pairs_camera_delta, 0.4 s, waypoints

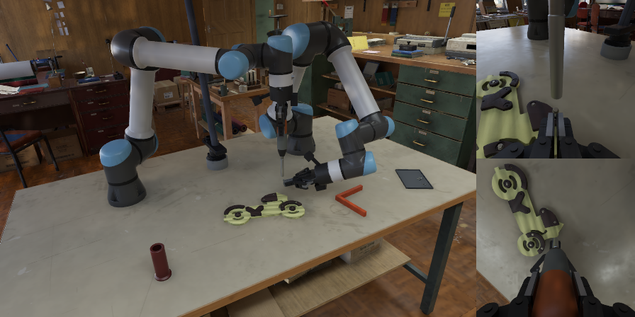R 150 -104 1111, 7 90 43, 21 -44 88, 35. L 193 87 1194, -88 26 40, 26 -43 86, 2. Camera 1445, -7 -90 -44

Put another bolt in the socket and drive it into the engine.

R: position x=+0 y=-1 z=+0 grip=-34 | L: position x=-4 y=+0 z=+2 rotation rx=-0.2 ry=-0.3 rz=+0.1 grip=-1
